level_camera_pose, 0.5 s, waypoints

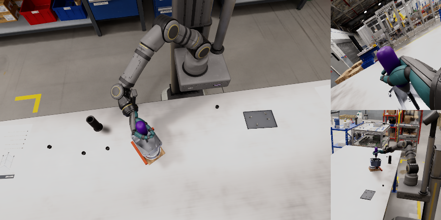R -78 662 241, 90 25 -36, -38 3 -93, 0, tips 13 39 103, 18 53 104, 3 42 104. Base. Camera 870, -4 89 46, 100 4 0
R480666310590525464462503407000t500500500i500500500m500500500 B500500500

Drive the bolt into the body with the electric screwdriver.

R480667310590525464462503407000t499505498i500498499m500499500
